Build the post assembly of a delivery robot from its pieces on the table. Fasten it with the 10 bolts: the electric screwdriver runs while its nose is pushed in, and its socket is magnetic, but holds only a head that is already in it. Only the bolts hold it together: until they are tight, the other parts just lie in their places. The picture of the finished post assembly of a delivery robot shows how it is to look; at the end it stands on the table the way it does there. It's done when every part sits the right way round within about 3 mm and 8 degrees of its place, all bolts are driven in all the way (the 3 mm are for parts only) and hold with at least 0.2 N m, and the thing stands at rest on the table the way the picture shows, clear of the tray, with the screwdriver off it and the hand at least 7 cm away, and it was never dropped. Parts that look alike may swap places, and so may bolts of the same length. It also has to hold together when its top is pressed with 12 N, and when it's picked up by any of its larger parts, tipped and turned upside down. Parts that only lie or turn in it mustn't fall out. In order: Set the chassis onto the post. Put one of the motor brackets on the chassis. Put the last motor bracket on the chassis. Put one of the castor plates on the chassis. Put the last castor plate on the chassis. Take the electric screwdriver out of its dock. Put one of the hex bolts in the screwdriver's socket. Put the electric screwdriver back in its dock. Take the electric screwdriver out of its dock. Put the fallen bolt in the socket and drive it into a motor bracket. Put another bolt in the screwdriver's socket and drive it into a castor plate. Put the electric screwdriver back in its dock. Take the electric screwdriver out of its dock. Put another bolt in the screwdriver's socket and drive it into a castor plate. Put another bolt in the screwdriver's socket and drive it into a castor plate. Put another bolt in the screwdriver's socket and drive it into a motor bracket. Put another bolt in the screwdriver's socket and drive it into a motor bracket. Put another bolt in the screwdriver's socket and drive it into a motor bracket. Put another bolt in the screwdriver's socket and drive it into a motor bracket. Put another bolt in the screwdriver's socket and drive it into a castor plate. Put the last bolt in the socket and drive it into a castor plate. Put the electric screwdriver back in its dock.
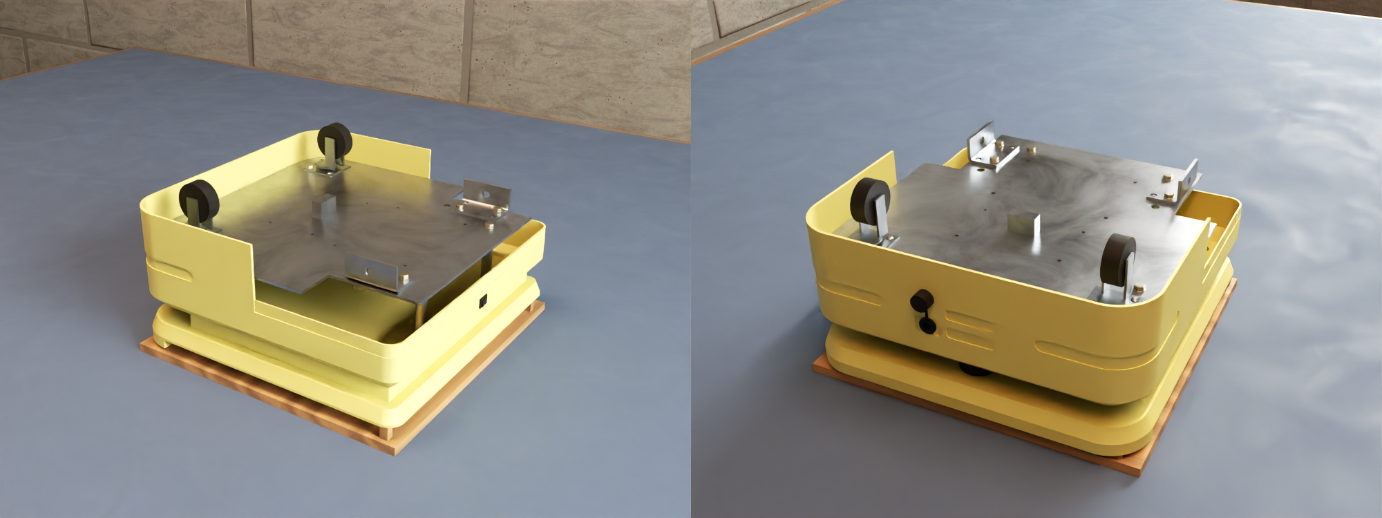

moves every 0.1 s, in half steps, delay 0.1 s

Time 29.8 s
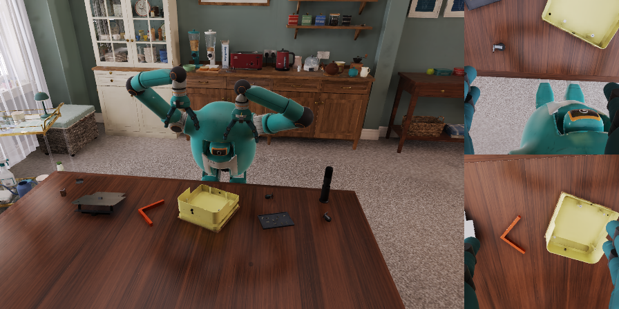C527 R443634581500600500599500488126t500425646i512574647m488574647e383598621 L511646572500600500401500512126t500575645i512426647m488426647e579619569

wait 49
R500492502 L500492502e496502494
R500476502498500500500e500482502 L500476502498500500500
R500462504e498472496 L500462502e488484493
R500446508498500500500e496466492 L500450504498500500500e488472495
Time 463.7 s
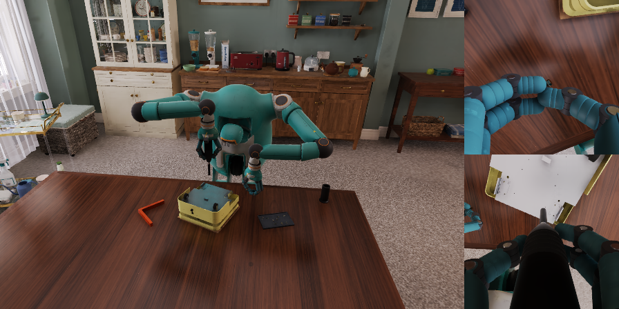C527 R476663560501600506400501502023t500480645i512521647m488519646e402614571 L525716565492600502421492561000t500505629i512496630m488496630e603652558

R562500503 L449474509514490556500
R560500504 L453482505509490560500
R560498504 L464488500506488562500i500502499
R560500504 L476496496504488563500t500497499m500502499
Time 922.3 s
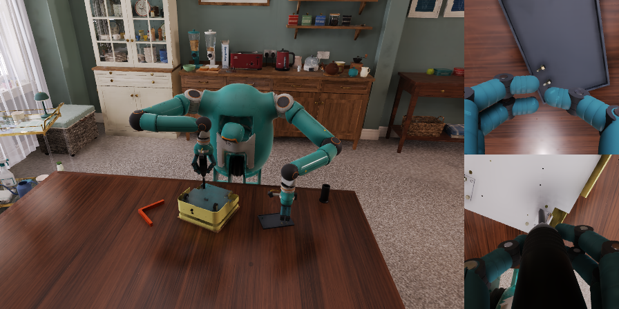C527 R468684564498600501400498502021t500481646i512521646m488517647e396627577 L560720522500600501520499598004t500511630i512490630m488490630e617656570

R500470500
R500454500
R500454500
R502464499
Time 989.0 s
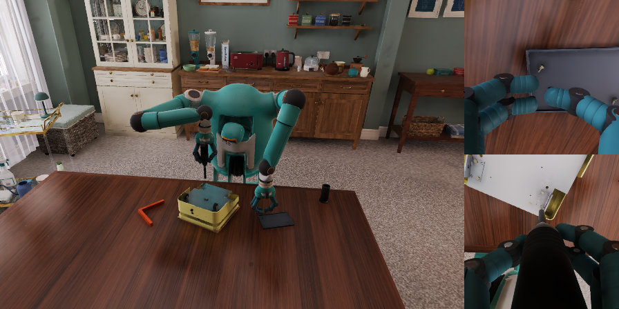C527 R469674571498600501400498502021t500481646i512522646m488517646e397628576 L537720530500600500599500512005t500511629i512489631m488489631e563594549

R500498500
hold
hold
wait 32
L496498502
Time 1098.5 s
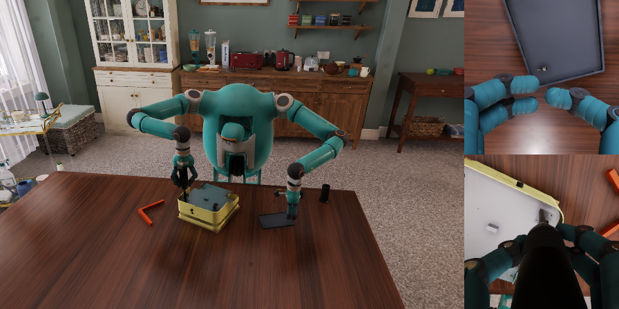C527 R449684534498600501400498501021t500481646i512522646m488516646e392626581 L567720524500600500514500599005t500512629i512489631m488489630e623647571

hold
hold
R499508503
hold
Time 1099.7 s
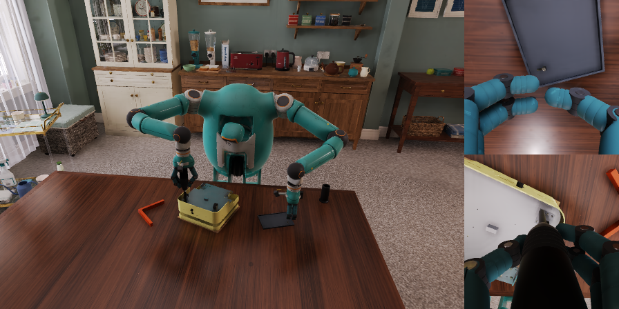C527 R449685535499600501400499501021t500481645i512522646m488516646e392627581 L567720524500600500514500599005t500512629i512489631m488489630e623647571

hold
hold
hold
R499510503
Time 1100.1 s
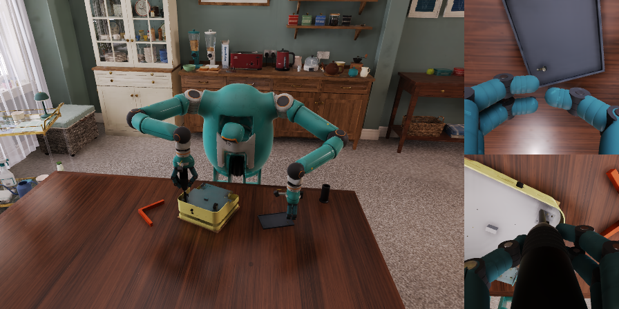C527 R449685535499600501400499501021t500481645i512522646m488516646e392627581 L567720524500600501514500599005t500512629i512489631m488489630e623647571

hold
hold
hold
R499510503
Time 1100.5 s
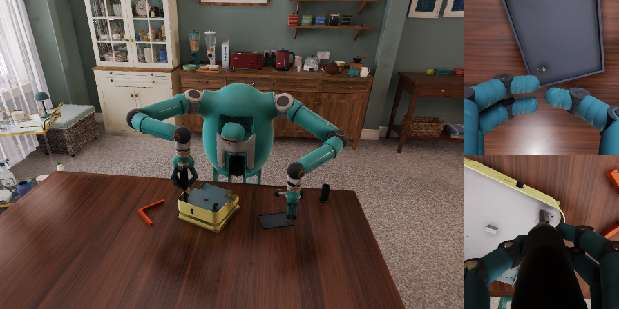C527 R449685535499600501400499501021t500481645i512522646m488516646e392627581 L567720524500600500514500599005t500512629i512489631m488489630e623647571

hold
hold
hold
R499510503
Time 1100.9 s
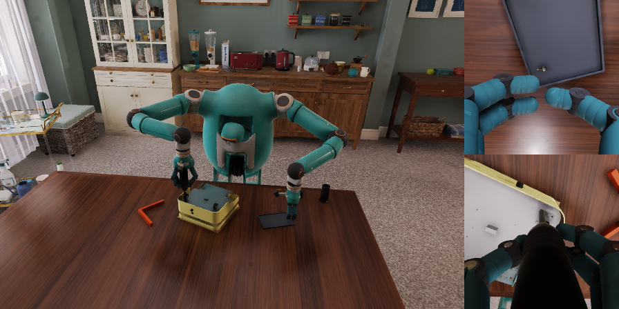C527 R449685535499600500400499501021t500481645i512522646m488516646e392627581 L567720524500600500514500599005t500512629i512489631m488489630e623647571

hold
hold
R499510503
hold
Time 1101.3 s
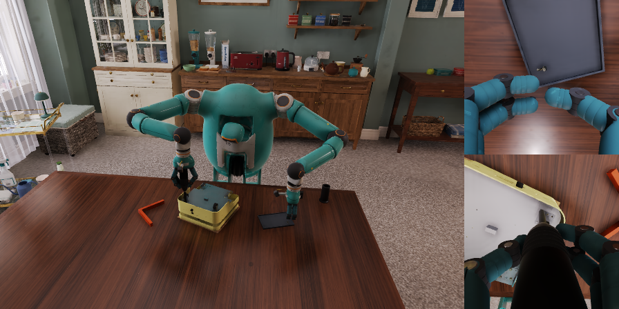C527 R449685535499600500400499501021t500481645i512522646m488516646e392627581 L567720524500600500514500599005t500512629i512489631m488489630e623647571

hold
R499510503
hold
hold
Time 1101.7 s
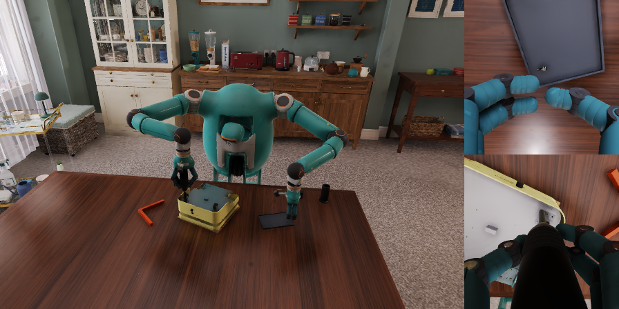C527 R449685535499600500400498501021t500481645i512522646m488516646e392627581 L567720524500600500514500599005t500512629i512489631m488489630e623647571

R499510503
hold
hold
R499510503
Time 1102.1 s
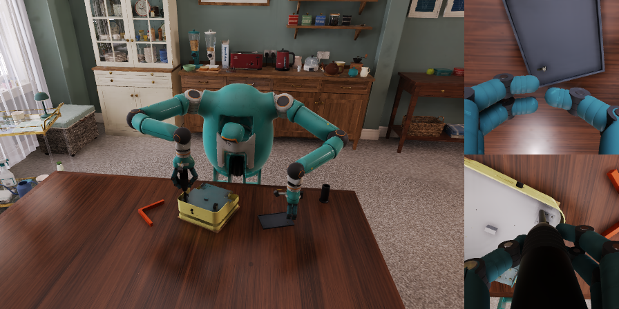C527 R449685535498600500400498501021t500481645i512522646m488516646e392627581 L567720524500600500514500599005t500512629i512489631m488489630e623647571

hold
hold
Re503540501
hold
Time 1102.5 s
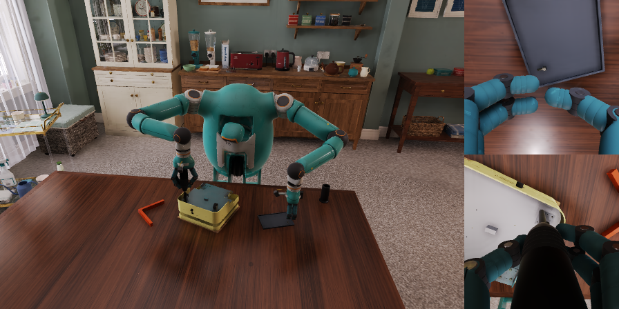C527 R449685535498600500400498501021t500481645i512522646m488516646e392627581 L567720524500600500514500599005t500512629i512489631m488489630e623647571

hold
hold
hold
R499508503
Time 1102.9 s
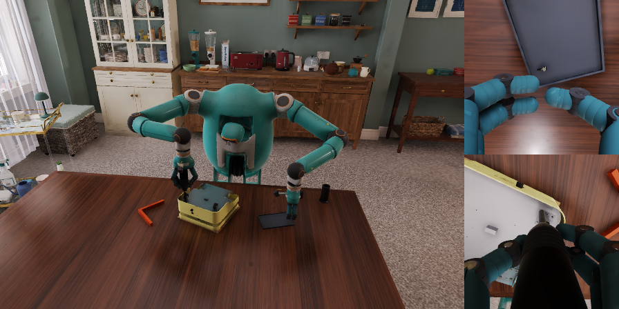C527 R449685535499600500400498501021t500481645i512522646m488516646e392631581 L567720524500600500514500599005t500512629i512489631m488489630e623647571

R498502501
R498496501
R501492502
R501488502500500500500
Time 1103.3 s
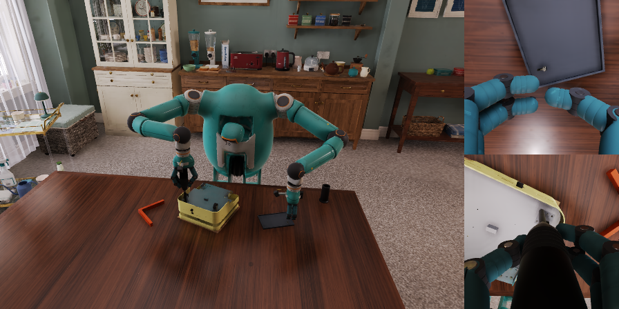C527 R449684535499600501400499501021t500481646i512522646m488516646e392631581 L567720524500600500514500599005t500512629i512489631m488489630e623647571

R500478500
R502458499
R502452499
R500460500
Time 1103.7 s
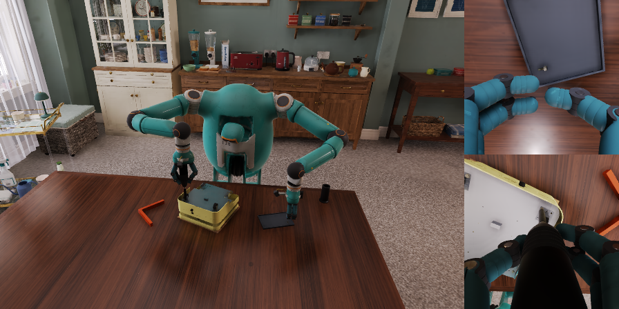C527 R449678534499600500400499501021t500481646i512522646m488516646e392629580 L567720524500600500514500599005t500512629i512489631m488489630e623646571

R500474500
R500488500
hold
hold
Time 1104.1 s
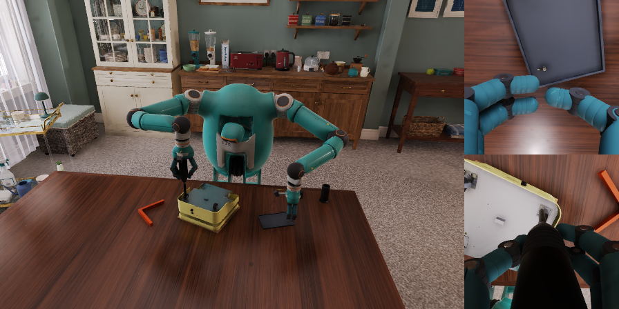C527 R449674534499600501400499501021t500481646i512522646m488516646e392626580 L567720524500600500514500599005t500512629i512489631m488489630e623647571

hold
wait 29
Lt500503500i500497500m500497500
L501498493497500499500t500511500i500489500m500489500
L501494484493500499500t500518501i500481500m500481500
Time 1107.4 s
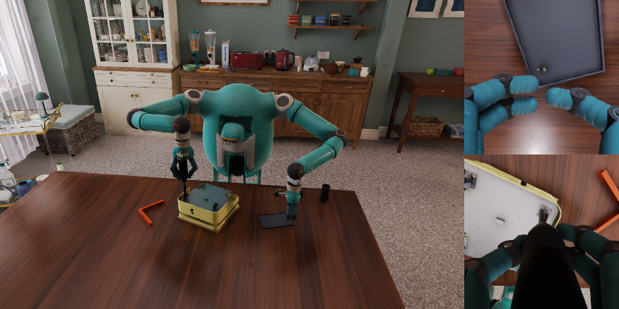C527 R449674534499600501400499501021t500481646i512522646m488516646e392626580 L567720524500600500514500599009t500514629i512488631m488488630e623647571

L500490469487500502500t500520505i500476509m500476509
L497490454481500503500t500520513i500478515m500478515
L498502456481500503500t500517514i500486512
L500516469487500502500i500492506m500492506
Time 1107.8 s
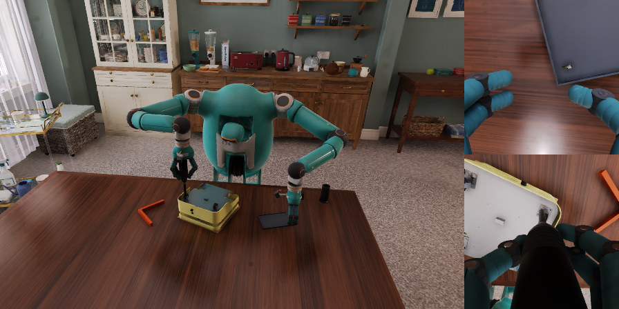C527 R449674534499600501400499501021t500481646i512522646m488516646e392626580 L567718516499599489514511599061t500538639i512461643m488461642e623646570

L501526484494500501500i500495503m500495503
L499530494
L500526500
L499516503
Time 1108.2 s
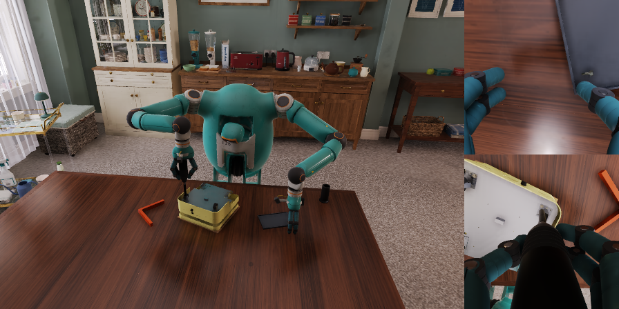C527 R449674534499600501400499501021t500481646i512522646m488516646e392626580 L567724512498599485513515598075t500546645i512454647m488454647e621649570

L495508503t500501500
L488502504
L487500505
L487500505t500502501
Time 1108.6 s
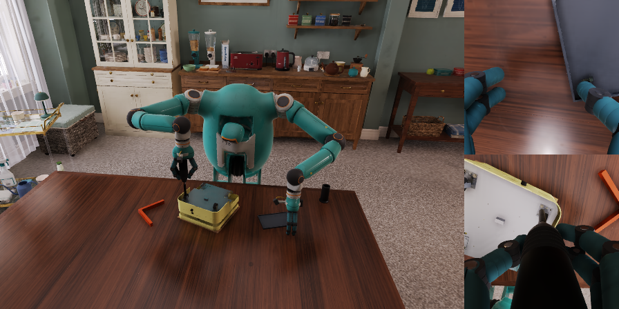C527 R449674534499600501400499501021t500481646i512522646m488516646e392626580 L565725513498599485513515598075t500546645i512454647m488454647e621651570

L487500505
L488500506t500501500
L488500506
L488500504
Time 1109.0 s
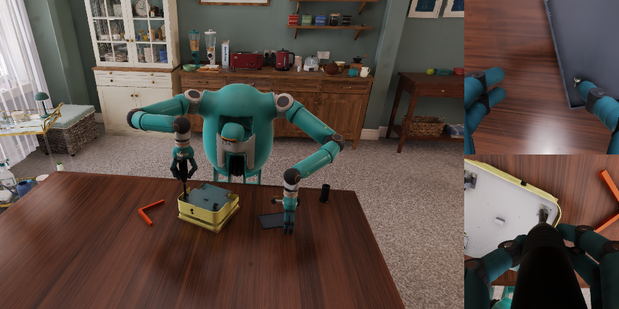C527 R449674534499600501400499501021t500481646i512522646m488516646e392626580 L562725514498599485513515598076t500547646i512454647m488454647e620651569

L490486503
L495470503
R500496500498500501500 L498462514502500499500
L500464527508500498500e510474497
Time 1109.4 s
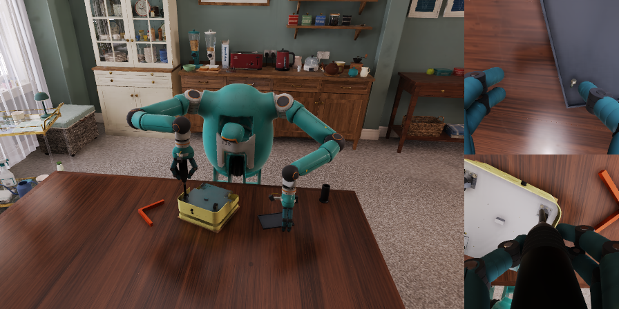C527 R449674534499600501400499501021t500481646i512522646m488516646e392626580 L561721515498599485513515598077t500548646i512454647m488454647e619650569

L499470538515500499500
L495478547520500499500
L496484540517500498500
L498490528513500498500
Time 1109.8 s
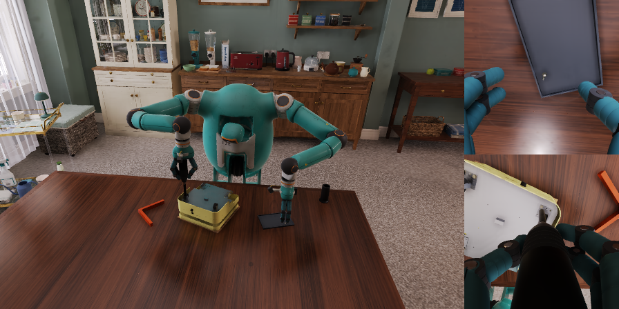C527 R449674534498600500400498501021t500481646i512522646m488516646e392626580 L560715524499600496514504599077t500548646i512454647m488454647e621646569

L498494514
L498498505
hold
hold
hold
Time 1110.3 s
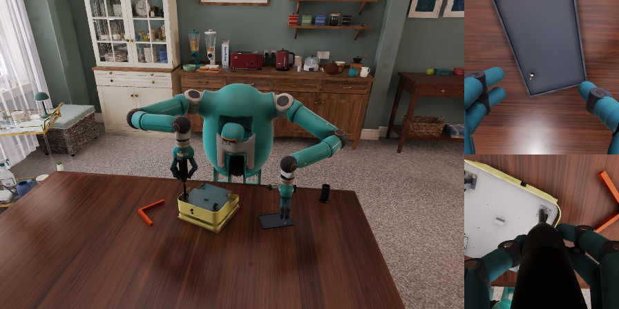C527 R449674534498600500400498501021t500481646i512522646m488516646e392626580 L560714527500600500514500599077t500548646i512454647m488454647e621646568

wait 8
L502504499500496500500t500493494i500508491m500509491
L501512497502488499500t500489489i500511488m500512488
L507518492502478499500t500488486i500512485m500512485
L520524485500466500500t500489489i500511491m500510491
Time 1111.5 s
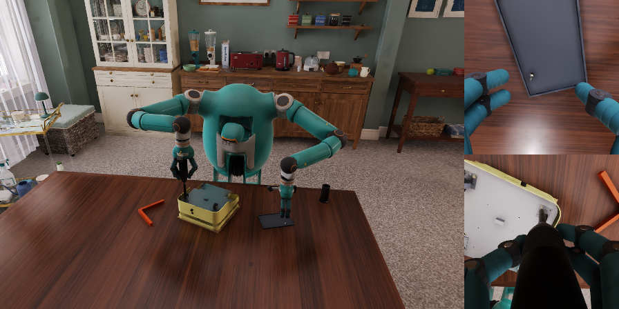C527 R449674534498600500400498501021t500481646i512522646m488516646e392626580 L560715527500600501509499600061t500541640i512462640m488463640e621646568

L526522485498464501500i500511496m500510496
L523514488498474501500t500496498i500510499m500510499
L514504493499486498500t500497500i500513500m500512500
L505502497499494498500t500496500i500513499m500512499
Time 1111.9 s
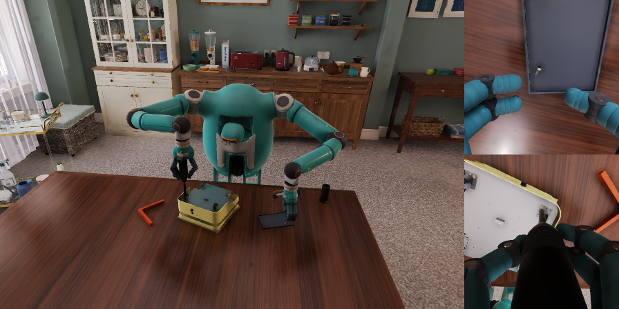C527 R449674534498600500400498501021t500481646i512522646m488516646e392626580 L564720524500600501486499599037t500529629i512475631m488475631e622648570

Lt500494500i500508499m500511499
Lt500488500i500506500m500505500
Lt500489500m500504500
Lt500489500
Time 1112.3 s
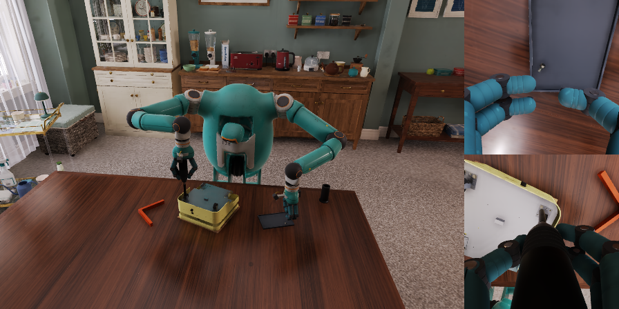C527 R449674534498600500400498501021t500481646i512522646m488516646e392626580 L565720523501600500484500599018t500522630i512487631m488488630e622649570

Lt500501499i500503499m500503499
Lt500501498i500503498m500503499
Lt500501498
Lt500499499
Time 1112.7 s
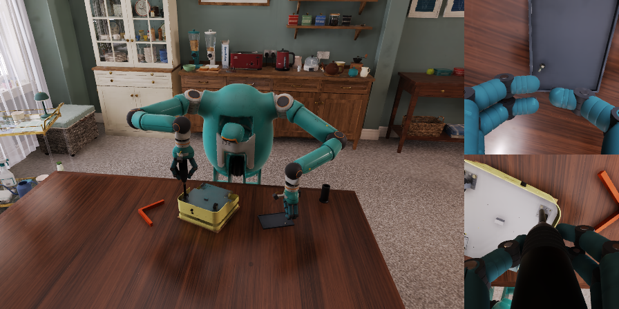C527 R449674534498600500400498501021t500481646i512522646m488516646e392626580 L565720523501600500484500599009t500516629i512490630m488491630e622649570

Lt500499500
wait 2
L501498493498500501500t500504505i500495505m500495505
L503494483496500500500t500516513i500480513m500480513
L503490467488500499500t500526515i500470514m500470514
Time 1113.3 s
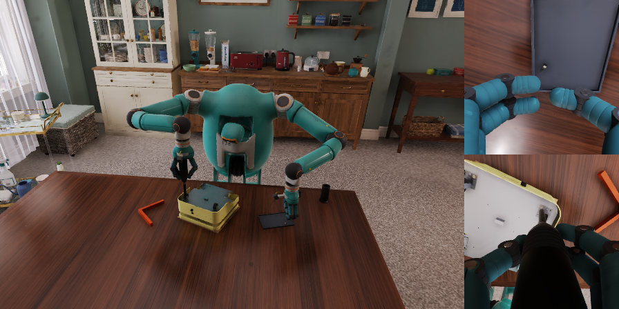C527 R449674534498600500400498501021t500481646i512522646m488516646e392626580 L565720522500600499484501599012t500518631i512489632m488489633e622649570

L503488453483500497500t500525511i500469511m500469511
L503492453483500497500t500516505
L505502457485500497500
L504518473490500498500
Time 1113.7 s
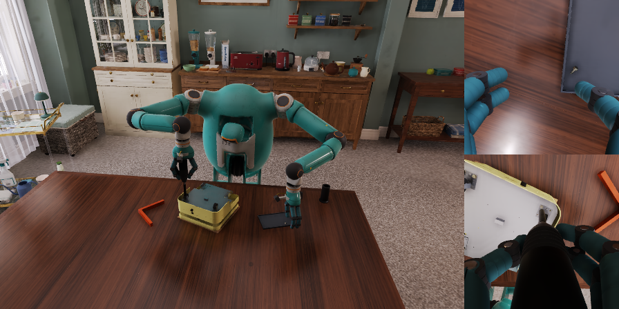C527 R449674534498600500400498501021t500481646i512522646m488516646e392626580 L566718512503599487484513598073t500546646i512455646m488455647e620648568

L502532490t500501500
L500530500t500501500
L500520500
L499512503
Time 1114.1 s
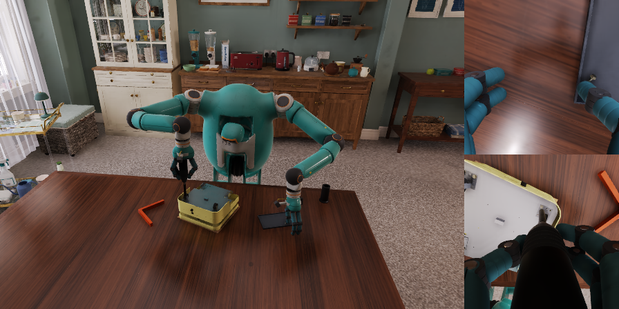C527 R449674534498600500400498501021t500481646i512522646m488516646e392626580 L566723510503599485484515598075t500547646i512454647m488455647e619651568

L496510506
L496506505
L496504505
L494502505
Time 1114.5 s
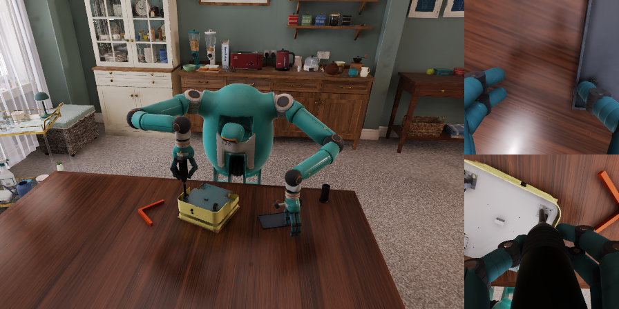C527 R449674534498600500400498501021t500481646i512522646m488516646e392626580 L566725511503599485484515598075t500547646i512454647m488455647e619652569

L492502506
L492502506
L490502507t500501500
L489500510
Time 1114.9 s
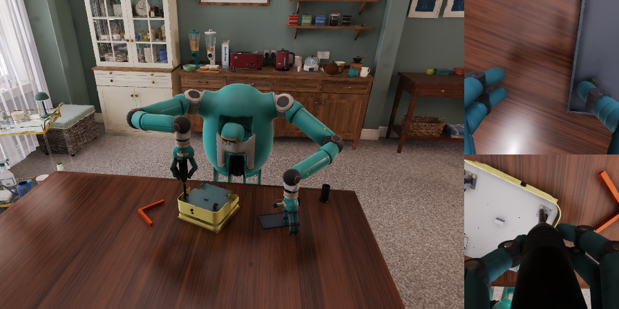C527 R449674534498600500400498501021t500481646i512522646m488516646e392626580 L564725512502599485484515598075t500546646i512454647m488455647e618652569

L489500510e498496496
L488500508
L490500507
L493486508t500501500
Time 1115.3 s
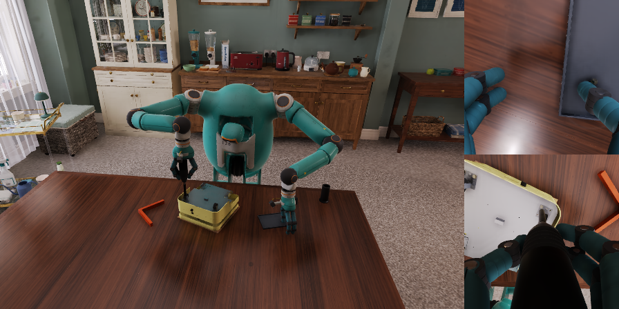C527 R449674534498600500400498501021t500481646i512522646m488516646e392626580 L561725514503599485484515598075t500547646i512454647m488455647e618652568

L496468506
L497460511503500501500
L493464522509500500500
L491472534514500502500
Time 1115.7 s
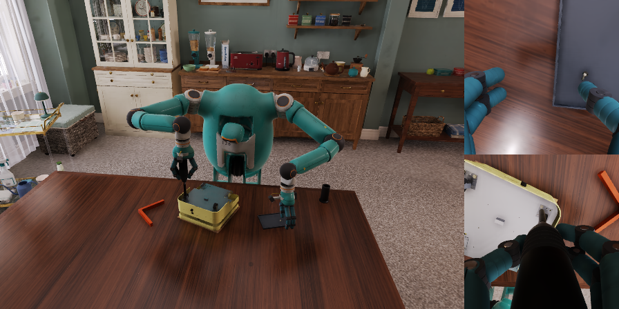C527 R449674534498600500400498501021t500481646i512522646m488516646e392626580 L560718517502599488484512598076t500547646i512454647m488455647e619649568

L491480543520500503500
L491486540517500503500
L492490529510500502500
L497496515505500502500
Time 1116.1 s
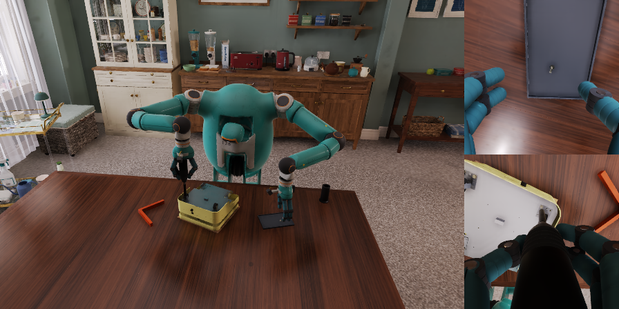C527 R449674534498600500400498501021t500481646i512522646m488516646e392626580 L558715525501600498484502599076t500547646i512454647m488455647e619648568

hold
L501500502
hold
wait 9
L498502501500496500500t500493494i500509491m500508491
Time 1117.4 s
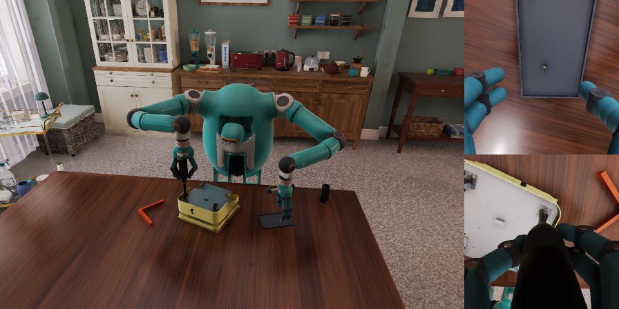C527 R449674534498600500400498501021t500481646i512522646m488516646e392626580 L558714527500600500484500599076t500547646i512454647m488455647e620648568

L496504502500490500500t500489489i500512486m500512486
L496508505500478500500t500488486i500512486m500512486
L494512505500462500500t500489490i500510492m500510492
L496514506500454500500t500493494i500511497m500510497
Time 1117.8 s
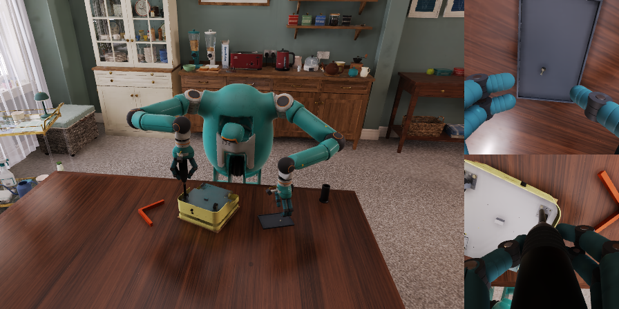C527 R449674534498600500400498501021t500481646i512522646m488516646e392626580 L557716527500600500471500596049t500535633i512468632m488468633e619649568

L503514505500450500500i500510499m500509499
L505514506500450500500t500497499i500513499m500513499e504508507
L509514504500452500500t500495500i500512499m500513499
L513512503500458500500t500491501i500507500m500511500
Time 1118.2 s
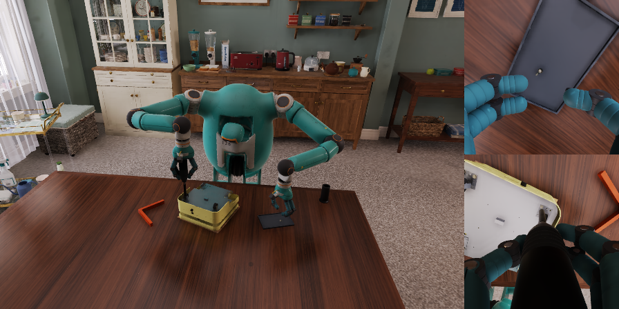C527 R449674534498600500400498501021t500481646i512522646m488516646e392626580 L558719528500600500438500579030t500528629i512482631m488481631e619652569

L511508503500470500500t500488500i500505500m500505500
L505502502500484500500t500489500i500503500m500503500
Lt500496500i500501500
Lt500501499i500503499m500503499
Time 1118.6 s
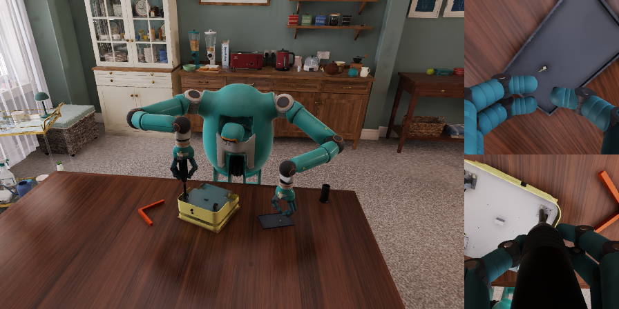C527 R449674534498600500400498501021t500481646i512522646m488516646e392626580 L559720529500600500424500565010t500516630i512488630m488489631e620653571

Lt500501498i500504499
Lt500500498m500502499
Lt500499499
Lt500499500
hold
Lt500499500
Lt500499500
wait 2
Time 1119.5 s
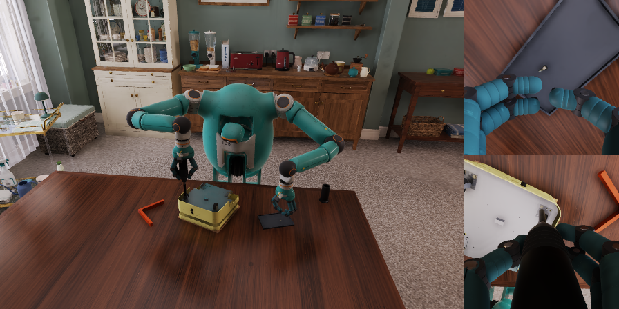C527 R449674534498600500400498501021t500481646i512522646m488516646e392626580 L559720529500600500424500565006t500515628i512492629m488491630e620653571

L500504500500502500500
L500514500500504500500
L500526500500506500500
L501538502500508500500
L503540501500506500500
